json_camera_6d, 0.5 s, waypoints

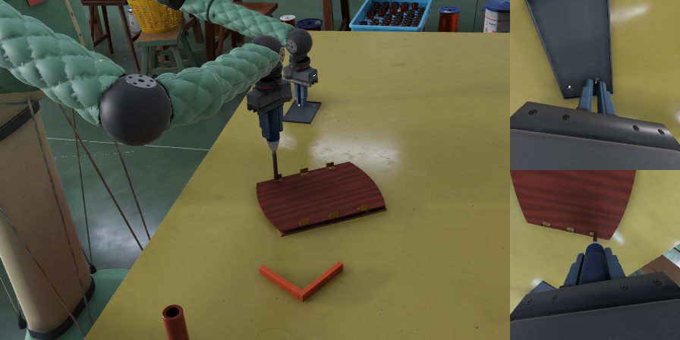R 45 -103 1489, 9 82 56, -75 43 -50, 36. L 159 -234 1979, 9 84 53, -75 -30 59, 10. Camera 1655, -9 -84 -54
{"right": {"position": [0.045, -0.103, 1.489], "rotation": [0.655, 0.377, -0.655, -0.750, 0.428, -0.503], "gripper": 0.036}, "left": {"position": [0.159, -0.234, 1.979], "rotation": [-0.652, 0.453, -0.608, -0.754, -0.296, 0.587], "gripper": 0.010}}

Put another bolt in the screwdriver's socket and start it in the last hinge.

{"right": {"position": [0.044, -0.100, 1.494], "rotation": [0.655, 0.377, -0.656, -0.750, 0.428, -0.504], "gripper": 0.000}, "left": {"position": [0.158, -0.234, 1.978], "rotation": [-0.651, 0.455, -0.608, -0.754, -0.295, 0.587], "gripper": 0.000}}
